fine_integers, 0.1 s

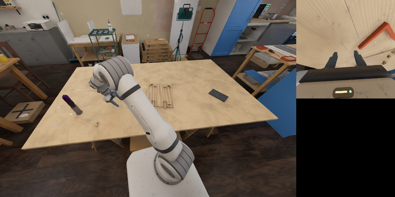R 548 229 71, -11 -45 -88, 85 -51 16, 53. Base. Head -14 48. Camera 0 131 675, 65 -17 -74, -25 -97 0
54793,22860,7066,24109,13083,-4526,5276,0,0,0,-2521,8363

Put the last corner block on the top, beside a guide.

51878,27726,7207,23093,13780,-5417,5276,-4,0,-1,-2513,8365
